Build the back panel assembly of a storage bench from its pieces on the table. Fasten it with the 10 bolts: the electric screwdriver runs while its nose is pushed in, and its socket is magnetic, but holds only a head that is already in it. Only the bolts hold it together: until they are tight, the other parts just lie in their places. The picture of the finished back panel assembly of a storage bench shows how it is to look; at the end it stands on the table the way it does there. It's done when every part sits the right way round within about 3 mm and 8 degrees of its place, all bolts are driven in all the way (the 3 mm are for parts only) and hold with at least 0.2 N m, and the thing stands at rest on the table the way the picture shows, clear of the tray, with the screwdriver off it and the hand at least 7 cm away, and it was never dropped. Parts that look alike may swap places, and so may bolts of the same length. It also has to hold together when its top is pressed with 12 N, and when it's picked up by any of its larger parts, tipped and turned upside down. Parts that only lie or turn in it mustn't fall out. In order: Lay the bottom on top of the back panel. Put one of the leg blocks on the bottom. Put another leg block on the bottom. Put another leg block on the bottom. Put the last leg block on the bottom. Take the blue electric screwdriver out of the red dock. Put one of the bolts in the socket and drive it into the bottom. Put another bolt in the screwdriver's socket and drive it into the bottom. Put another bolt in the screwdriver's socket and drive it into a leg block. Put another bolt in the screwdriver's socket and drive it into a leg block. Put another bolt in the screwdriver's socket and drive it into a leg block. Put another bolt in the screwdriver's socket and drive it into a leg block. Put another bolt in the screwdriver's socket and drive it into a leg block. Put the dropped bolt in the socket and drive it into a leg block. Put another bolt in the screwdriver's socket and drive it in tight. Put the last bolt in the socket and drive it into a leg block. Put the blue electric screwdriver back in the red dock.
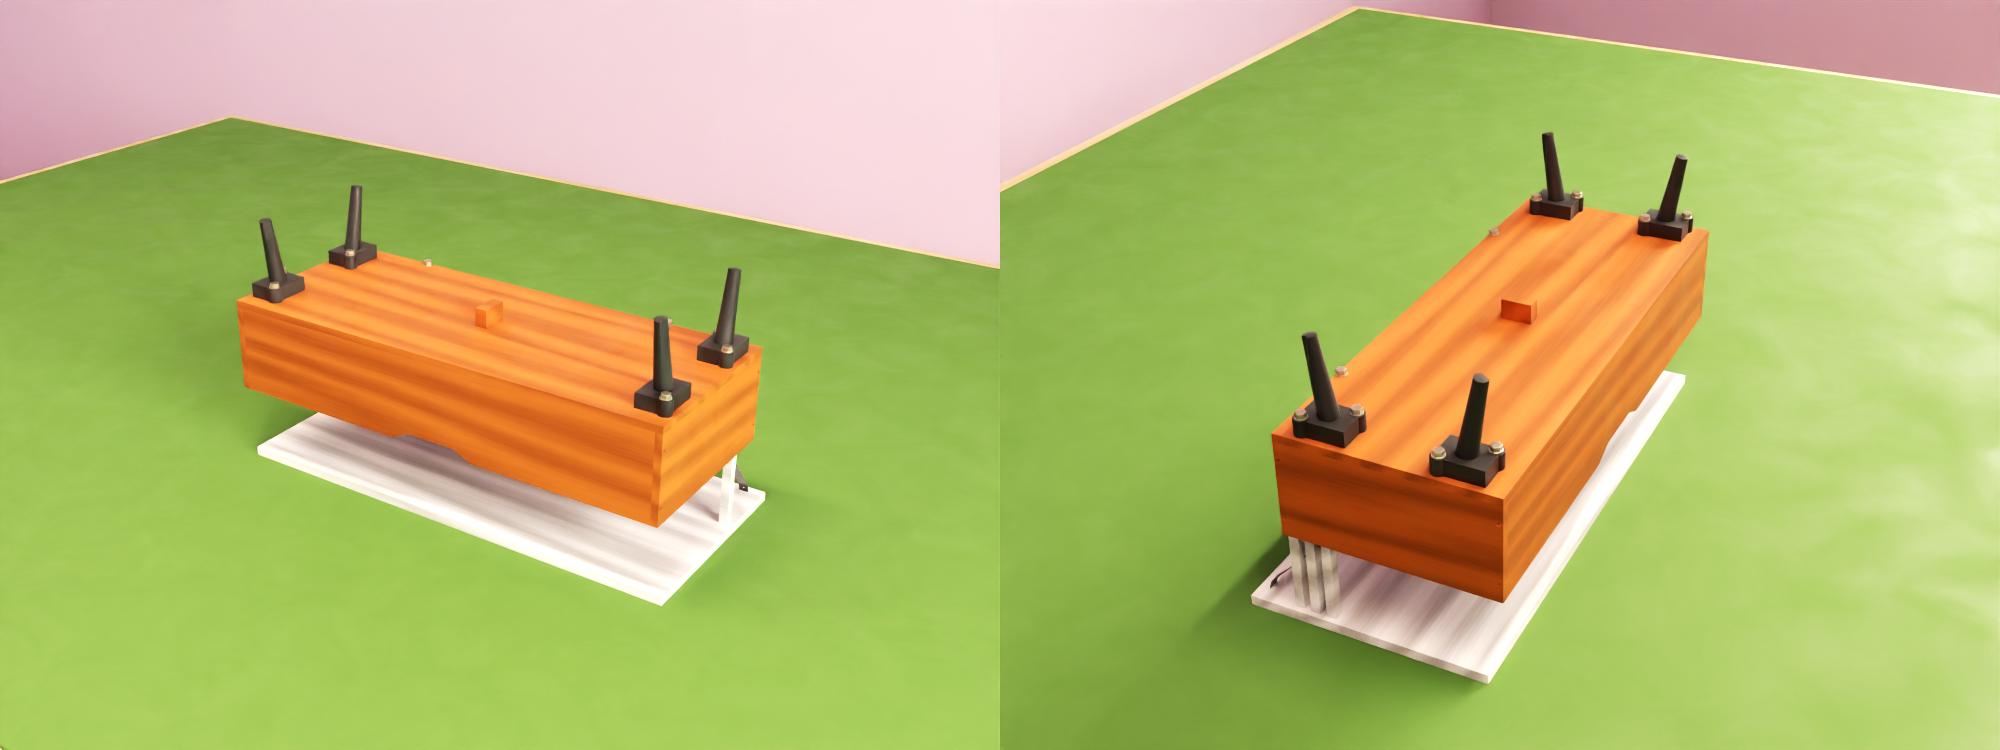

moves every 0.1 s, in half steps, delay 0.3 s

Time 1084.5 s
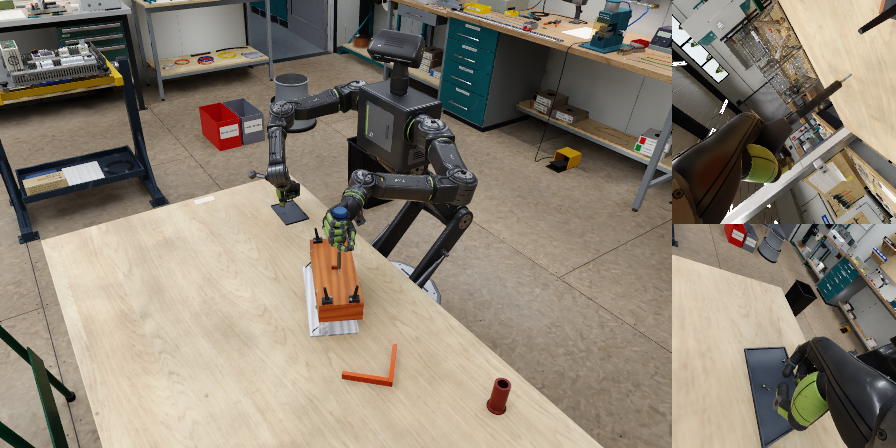C534 R453758670501600503521497598001t518535606i519559608m506544574r490540566l479539559e450685712 L510682504531510405595486529000t516457624i517448623m506458577r490462574l478463571e588680574

L520556509500498500500
L507548500500498500500
L499538498
L499532498
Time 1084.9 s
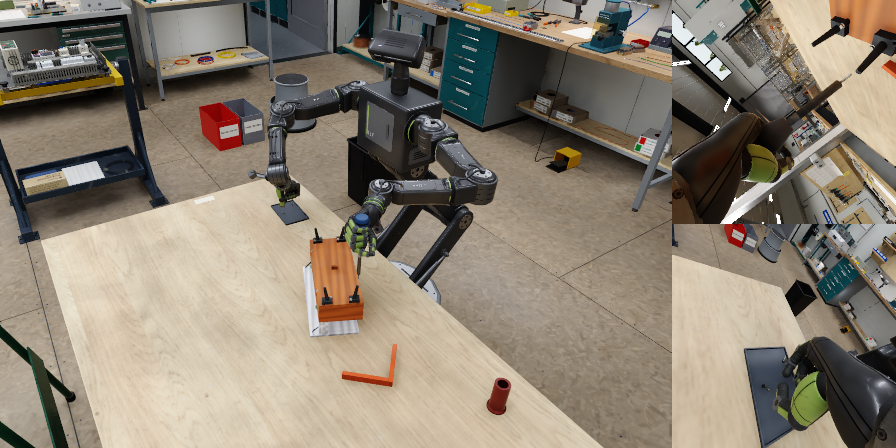C534 R453758670501600503521497598001t518535606i519559608m506544574r490540566l479539559e450685712 L522694509531508405595488530000t516457624i517448623m506458577r490462574l478463571e603681577

L500526500
L500516500
L501504502
hold
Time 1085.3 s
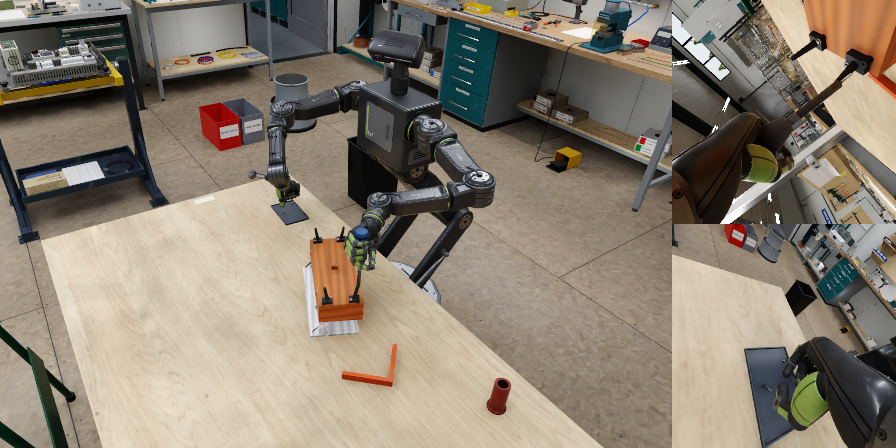C534 R453758670501600503521497598001t518535606i519559608m506544574r490540566l479539559e450685712 L522702508531507405594488530000t516457624i517448623m506458577r490462574l478463571e602683577

L500496504
hold
hold
hold
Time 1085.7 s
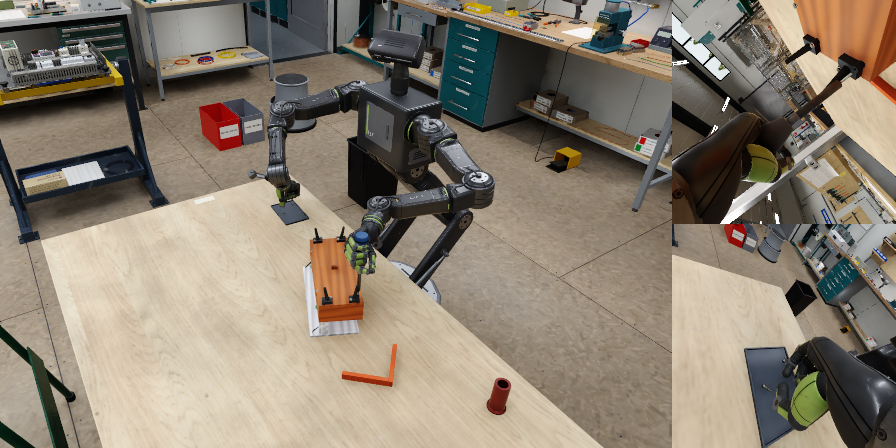C534 R453758670501600503521497598001t518535606i519559608m506544574r490540566l479539559e450685712 L522704508531507405594488530000t516457624i517448623m506458577r490462574l478463571e602683577

hold
hold
hold
hold
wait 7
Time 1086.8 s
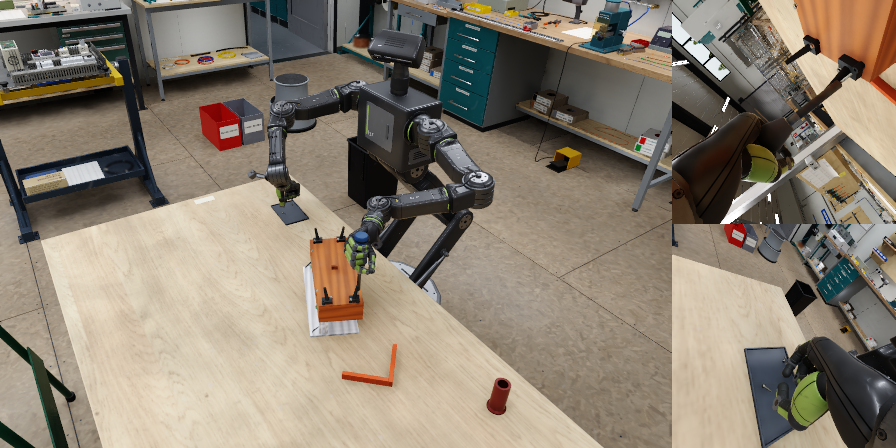C534 R453758670501600503521497598001t518535606i519559608m506544574r490540566l479539559e450685712 L521704508531508405594488530000t516457624i517448623m506458577r490462574l478463571e602683577

hold
hold
hold
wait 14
L500496504
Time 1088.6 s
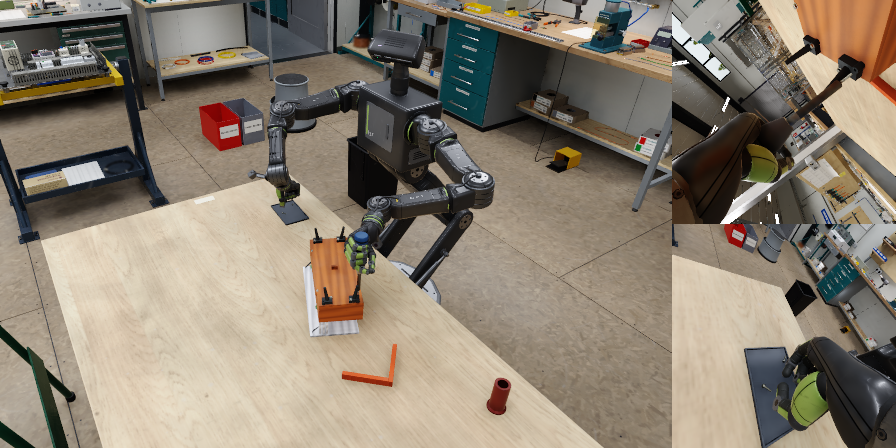C534 R453758670501600503521497598001t518535606i519559608m506544574r490540566l479539559e450685712 L521704508531508405594488530000t516457624i517448623m506458577r490462574l478463571e602683577

hold
L500498504
hold
L499498503
L499500503
L500502504
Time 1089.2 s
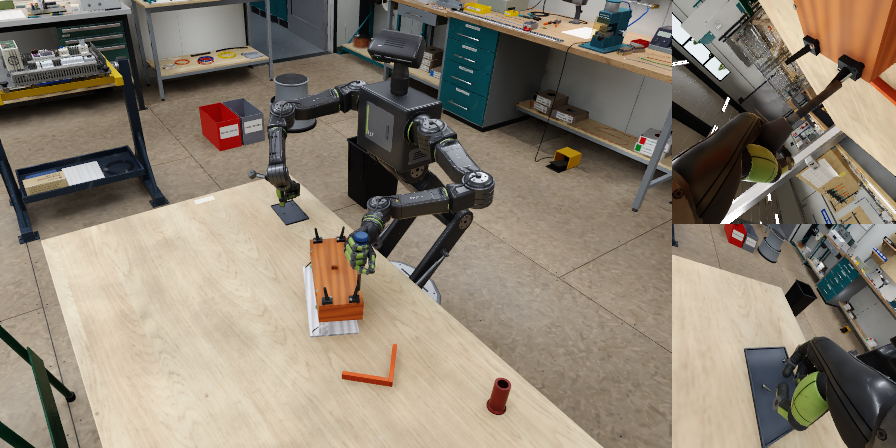C534 R453758670501600503521497598001t518535606i519559608m506544574r490540566l479539559e450685712 L521704508531508405594488530000t516457624i517448623m506458577r490462574l478463571e602683577

L502500503
hold
hold
hold
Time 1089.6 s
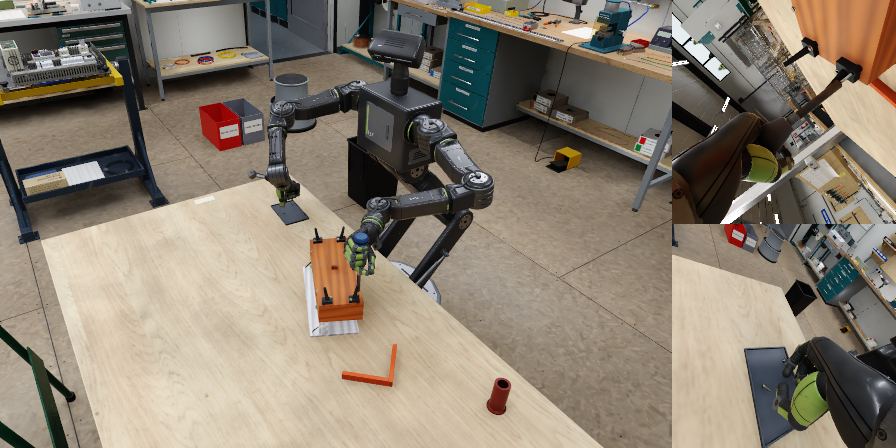C534 R453758670501600503521497598001t518535606i519559608m506544574r490540566l479539559e450685712 L521705508531508405594488530000t516457624i517448623m506458577r490462574l478463571e602684577

hold
hold
hold
hold
hold
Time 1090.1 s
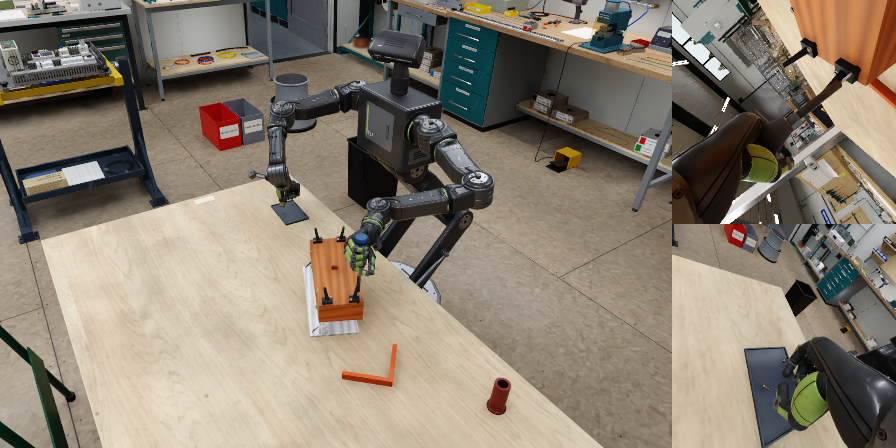C534 R453758670501600503521497598001t518535606i519559608m506544574r490540566l479539559e450685712 L521705508531508405595488530000t516457624i517448623m506458577r490462574l478463571e602684577

hold
hold
hold
hold
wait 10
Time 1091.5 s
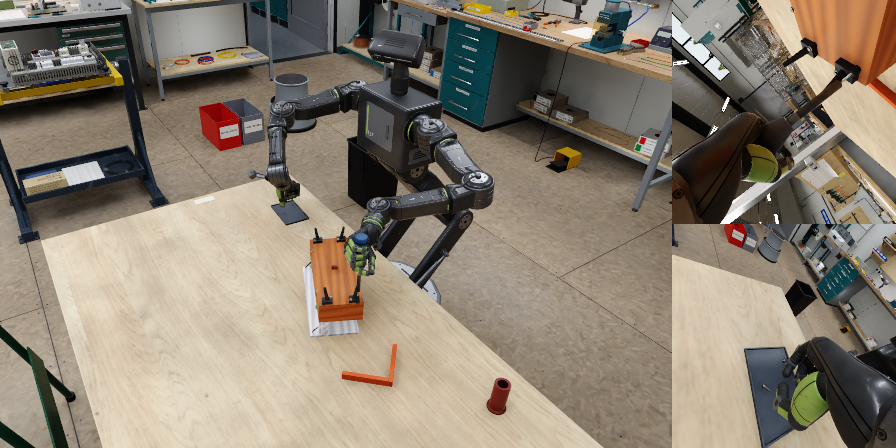C534 R453758670501600503521497598001t518535606i519559608m506544574r490540566l479539559e450685712 L521705508531508405595488530000t516457624i517448623m506458577r490462574l478463571e602684577

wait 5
L499498503
L499500503
L501502502
L501502502
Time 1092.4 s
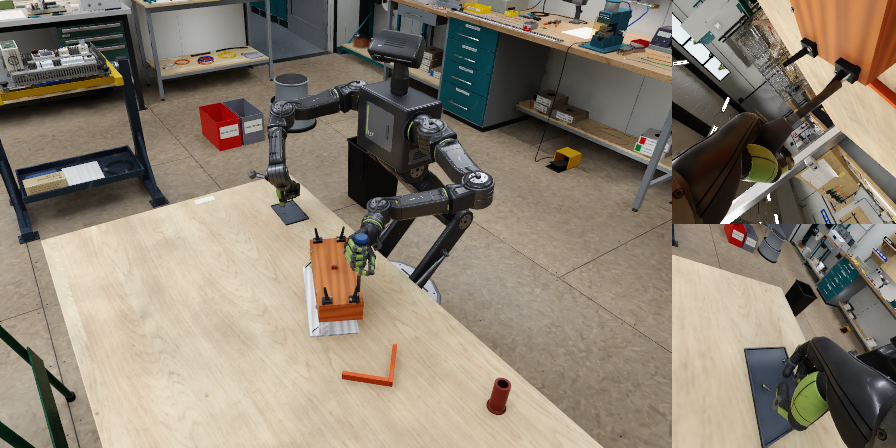C534 R453758670501600503521497598001t518535606i519559608m506544574r490540566l479539559e450685712 L521705508531508405595488530000t516457624i517448623m506458577r490462574l478463571e602684577

L501502502
L501502502
L502502503
L502500503
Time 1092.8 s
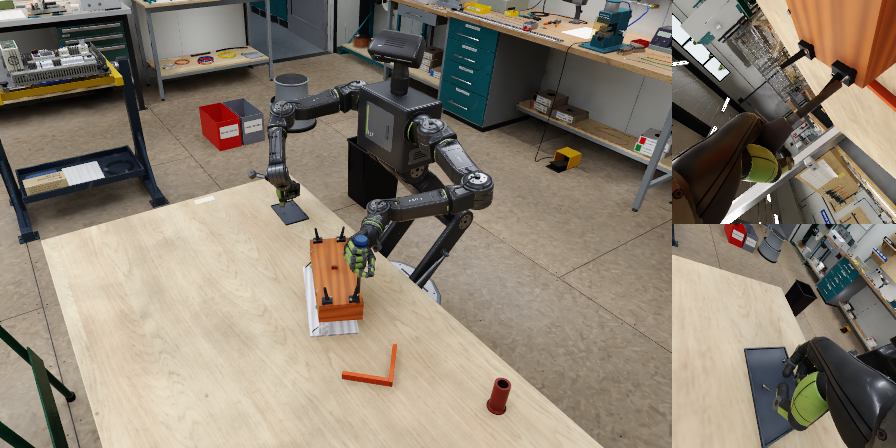C534 R453758670501600503521497598001t518535606i519559608m506544574r490540566l479539559e450685712 L521707508531508405595488530000t516457624i517448623m506458577r490462574l478463571e602684577

L502500503
L501502502
hold
L499504503
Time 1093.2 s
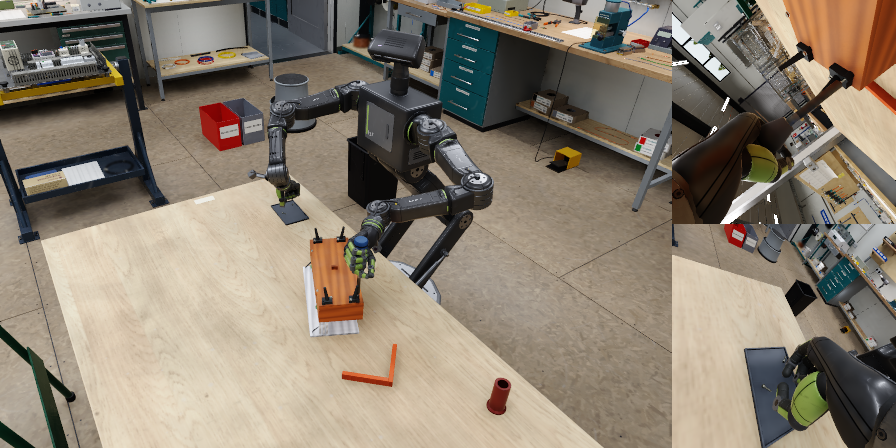C534 R453758670501600503521497598001t518535606i519559608m506544574r490540566l479539559e450685712 L521708508531508405595488530000t516457624i517448623m506458577r490462574l478463571e602684577

hold
hold
hold
hold
hold
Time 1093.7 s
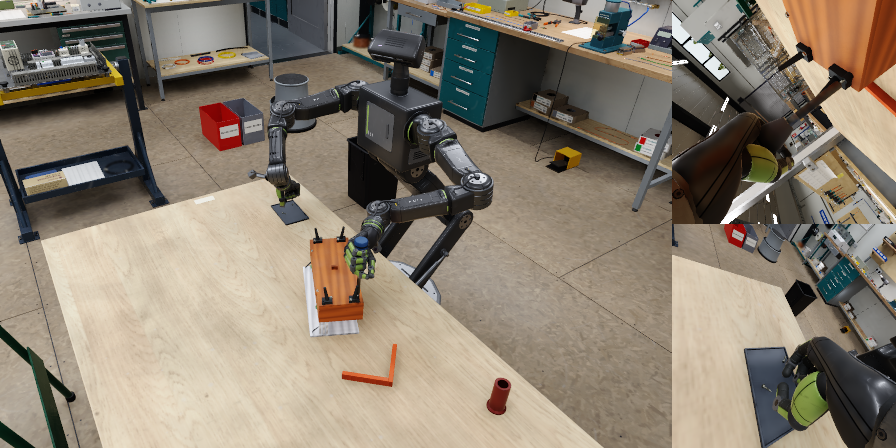C534 R453758670501600503521497598001t518535606i519559608m506544574r490540566l479539559e450685712 L521708508531509405595488530000t516457624i517448623m506458577r490462574l477463571e601684577

L499504503
hold
hold
hold
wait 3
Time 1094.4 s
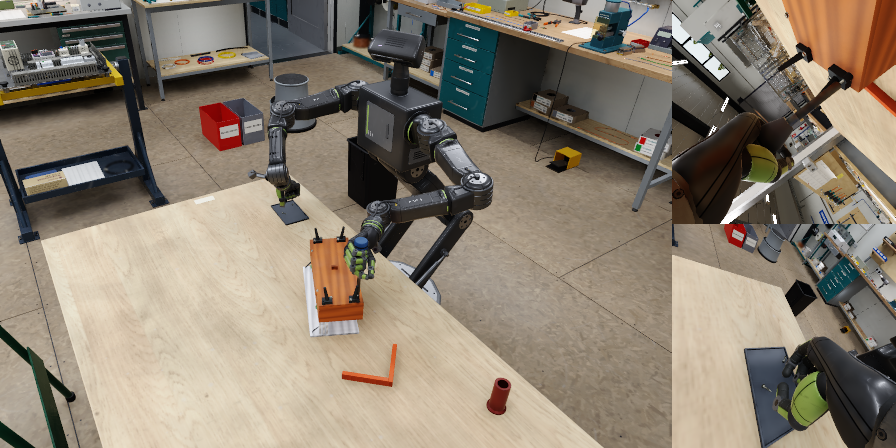C534 R453758670501600503521497598001t518535606i519559608m506544574r490540566l479539559e450685712 L521708508531509405595488530000t516457624i517448623m506458577r490462574l477463571e601685577

L500504504
hold
hold
hold
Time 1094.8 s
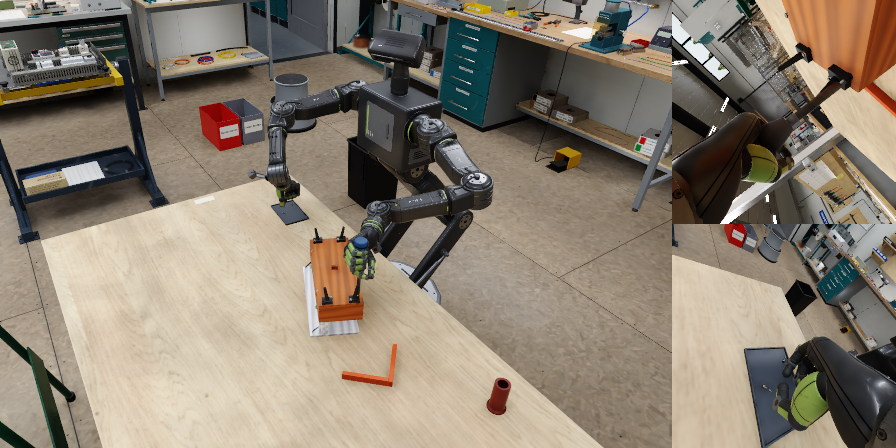C534 R453758670501600503521497598001t518535606i519559608m506544574r490540566l479539559e450685712 L521708508531509405595488530000t516457624i517448623m506458577r490462574l477463571e601685577

hold
L500504504
hold
L499504503
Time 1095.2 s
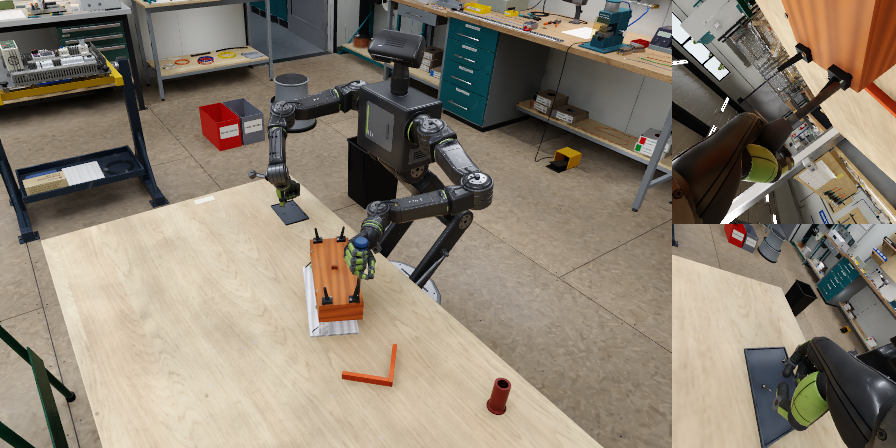C534 R453758670501600503521497598001t518535606i519559608m506544574r490540566l479539559e450685712 L521708508531509405595488530000t516457624i517448623m506458577r490462574l477463571e601685577

hold
L500504504
hold
hold
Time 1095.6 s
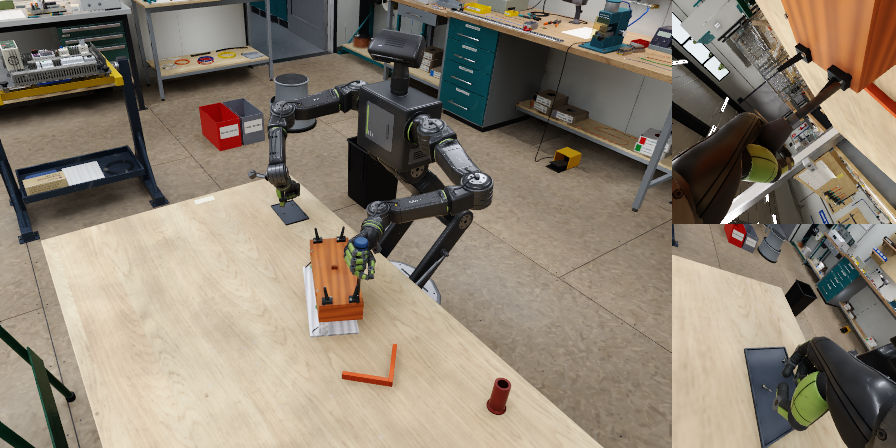C534 R453758670501600503521497598001t518535606i519559608m506544574r490540566l479539559e450685712 L521709508531509405595488530000t516457624i517448623m506458577r490462574l477463571e601685577

hold
hold
hold
L499504503
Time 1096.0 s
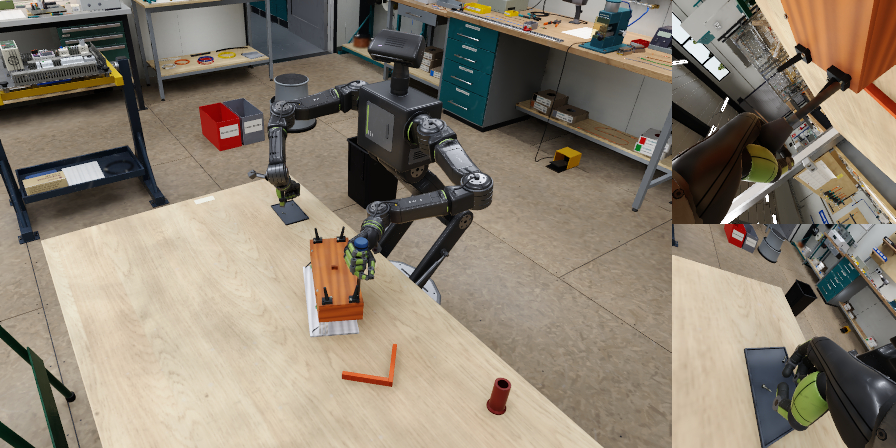C534 R453758670501600503521497598001t518535606i519559608m506544574r490540566l479539559e450685712 L521709508531509405595488530000t516457624i517448623m506458577r490462574l477463571e601685577

hold
hold
hold
hold
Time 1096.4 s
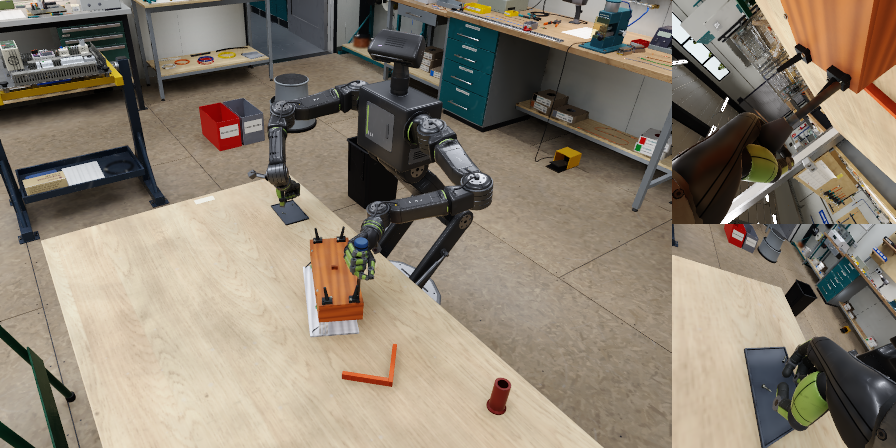C534 R453758670501600503521497598001t518535606i519559608m506544574r490540566l479539559e450685712 L521709508531509405595488530000t516457624i517448623m506458577r490462574l477463571e601685577

L499504503
hold
L500504504
hold
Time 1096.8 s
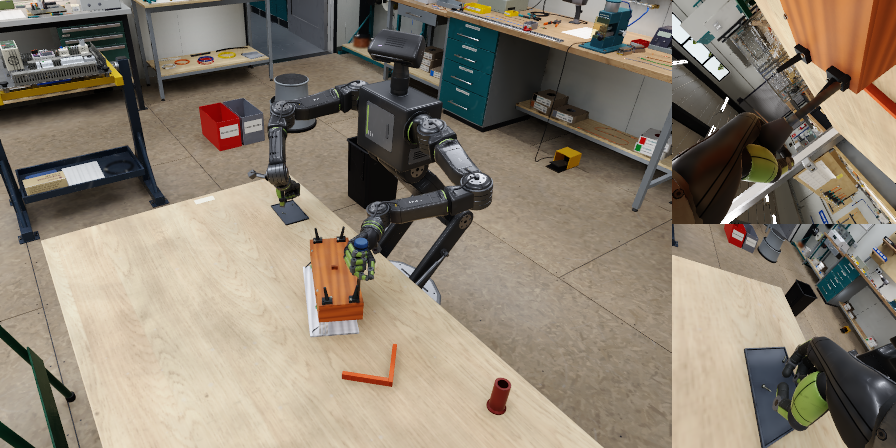C534 R453758670501600503521497598001t518535606i519559608m506544574r490540566l479539559e450685712 L521709508531509405595488530000t516457624i517448623m506458577r490462574l477463571e601685577

hold
hold
hold
L500504504
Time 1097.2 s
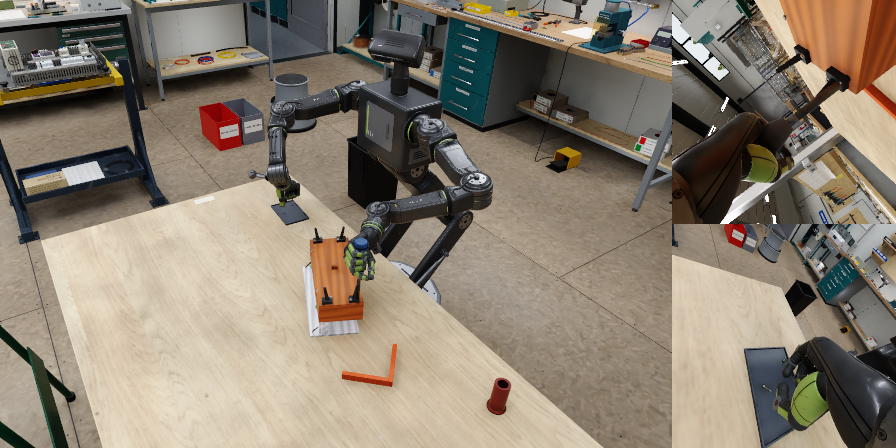C534 R453758670501600503521497598001t518535606i519559608m506544574r490540566l479539559e450685712 L521709508531509405595488530000t516457624i517448623m506458577r490462574l477463571e601685577

hold
hold
L500504504
hold
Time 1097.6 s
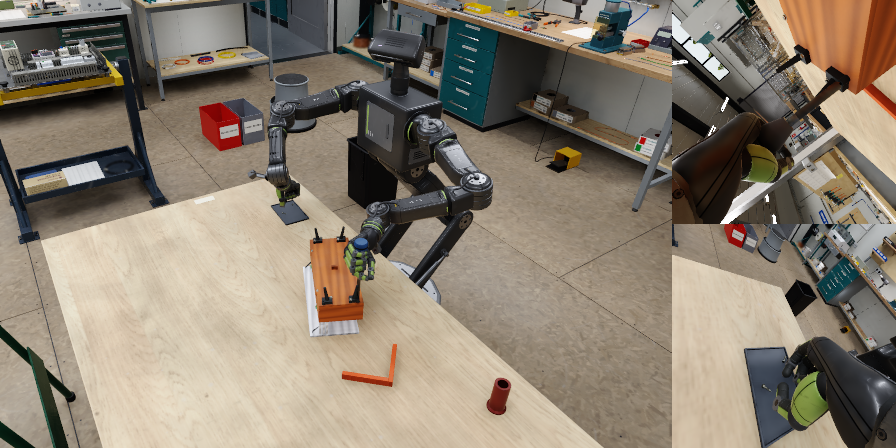C534 R453758670501600503521497598001t518535606i519559608m506544574r490540566l479539559e450685712 L521709508531509405595488530000t516457624i517448623m506458577r490462574l477463571e601685577

L499504503
hold
L500504504
hold
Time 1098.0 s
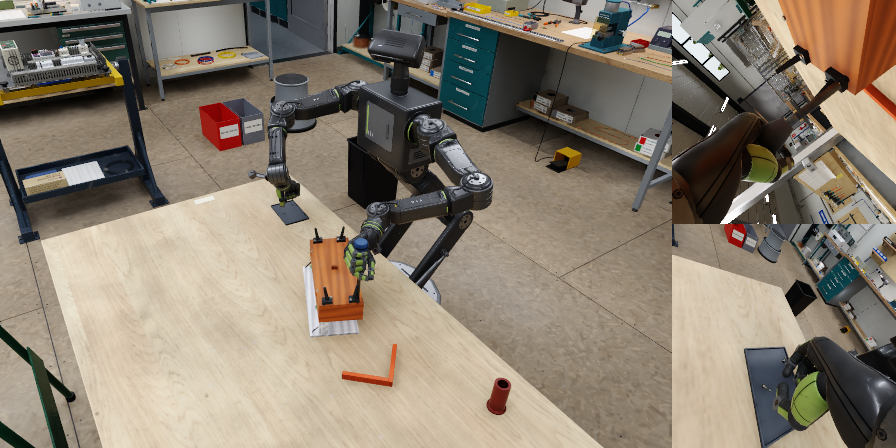C534 R453758670501600503521497598001t518535606i519559608m506544574r490540566l479539559e450685712 L521709508531509405595488530000t516457624i517448623m506458577r490462574l477463571e601685577

hold
L501504502
hold
hold
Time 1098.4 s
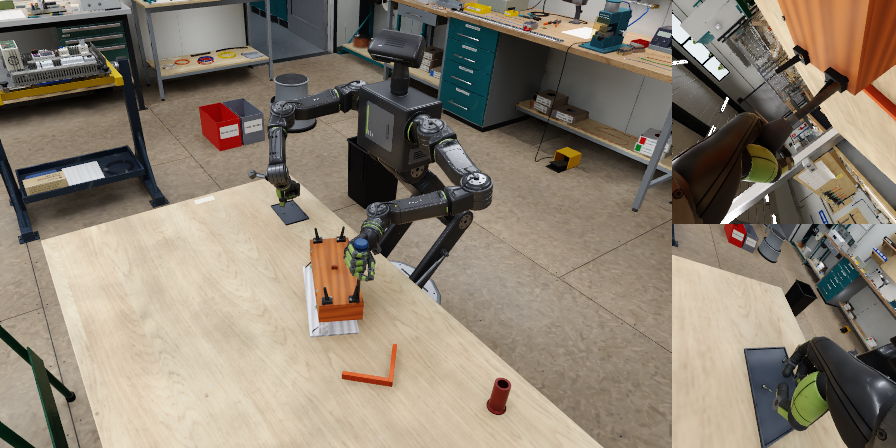C534 R453758670501600503521497598001t518535606i519559608m506544574r490540566l479539559e450685712 L521710508531509405595488530000t516457624i517448623m506458577r490462574l477463571e601685577

L499502503
hold
hold
hold
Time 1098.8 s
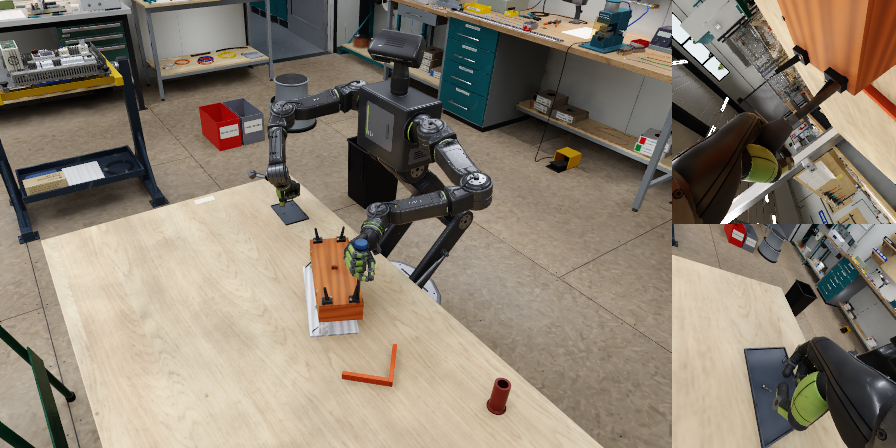C534 R453758670501600503521497598001t518535606i519559608m506544574r490540566l479539559e450685712 L521710508531509405595488530000t516457624i517448623m506458577r490462574l477463571e601685577

hold
hold
hold
hold
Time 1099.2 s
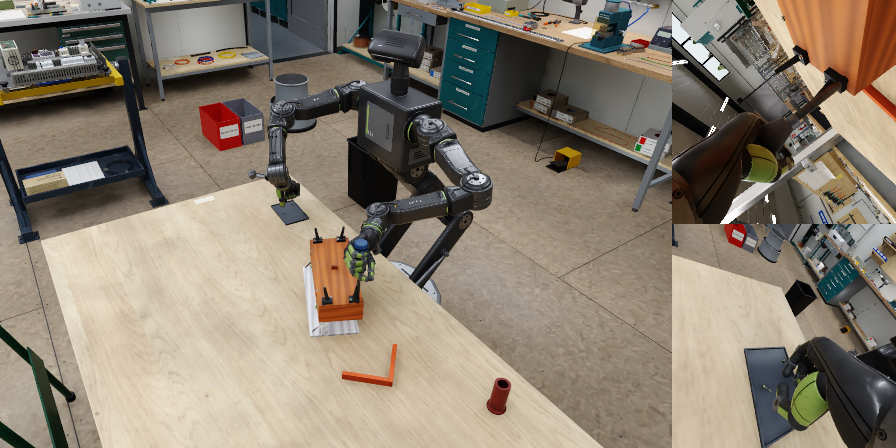C534 R453758670501600503521497598001t518535606i519559608m506544574r490540566l479539559e450685712 L521710508532509406595488530000t516457624i517448623m506458577r490462574l477464571e601685577

hold
hold
hold
hold
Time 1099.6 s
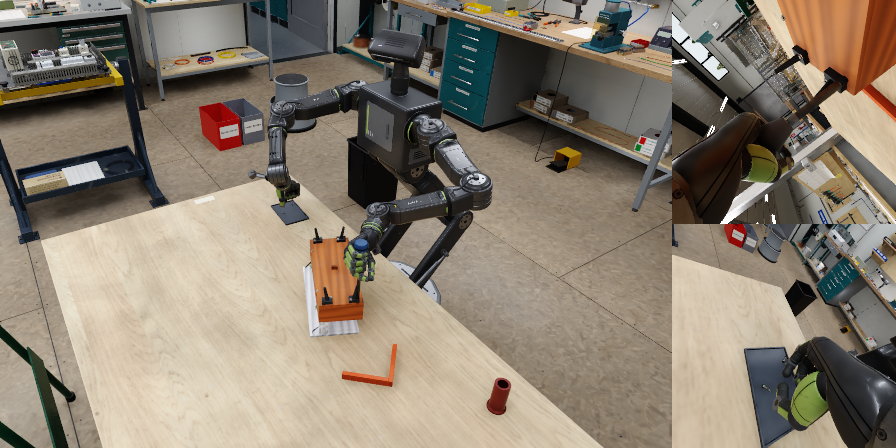C534 R453758670501600503521497598001t518535606i519559608m506544574r490540566l479539559e450685712 L521710508532509406594488531000t516457624i517448623m506458577r490462574l477464571e601685577

hold
hold
hold
hold
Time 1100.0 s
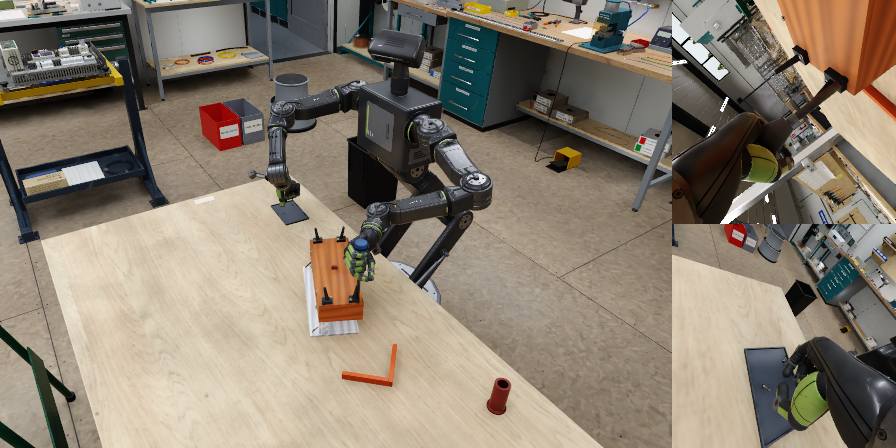C534 R453758670501600503521497598001t518535606i519559608m506544574r490540566l479539559e450685712 L521710508531509405595488530000t516457624i517448623m506458577r490462574l477464571e601685577

hold
hold
hold
hold
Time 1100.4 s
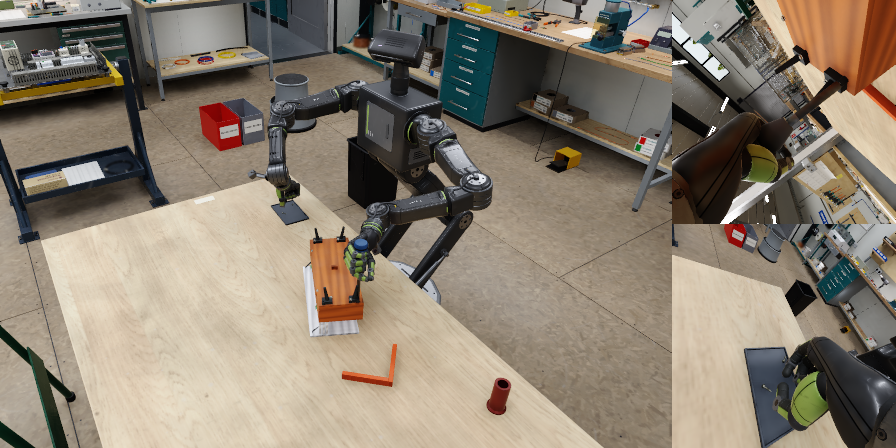C534 R453758670501600503521497598001t518535606i519559608m506544574r490540566l479539559e450685712 L521710508531509405595488530000t516457624i517448623m506458577r490462574l477464571e601685577

hold
hold
hold
hold
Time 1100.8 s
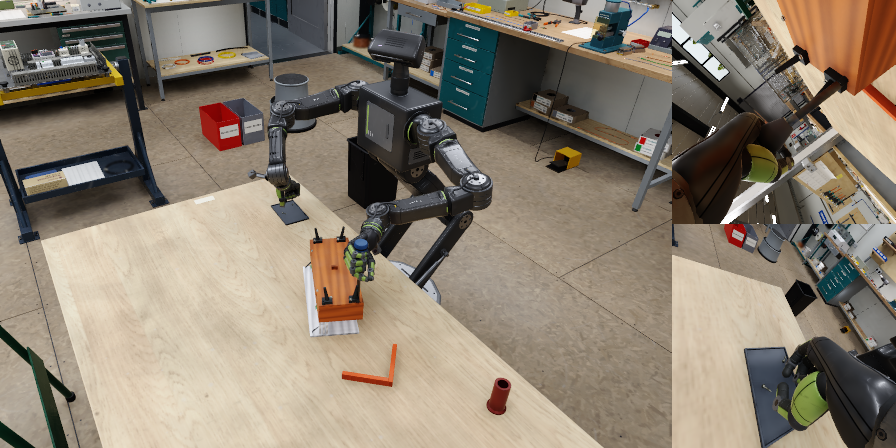C534 R453758670501600503521497598001t518535606i519559608m506544574r490540566l479539559e450685712 L521710508531509405595488530000t516457624i517448623m506458577r490462574l477464571e601685577

hold
hold
hold
hold
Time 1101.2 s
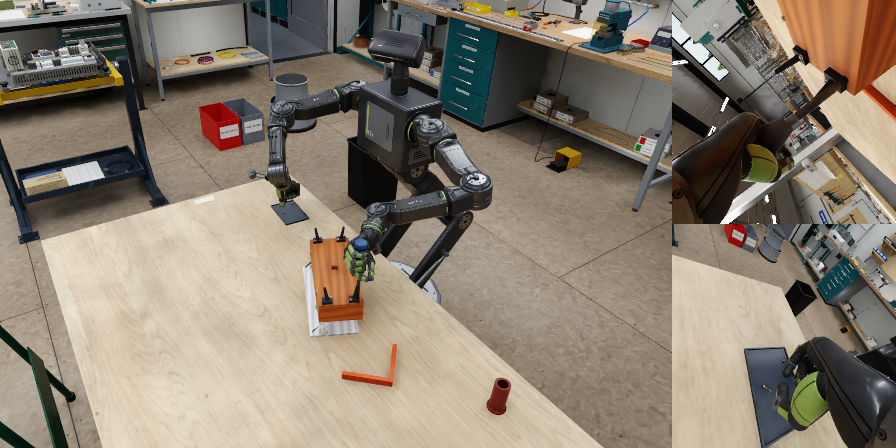C534 R453758670501600503521497598001t518535606i519559608m506544574r490540566l479539559e450685712 L521710508531509405595488530000t516457624i517448623m506458577r490462574l477464571e601685577

hold
hold
hold
hold
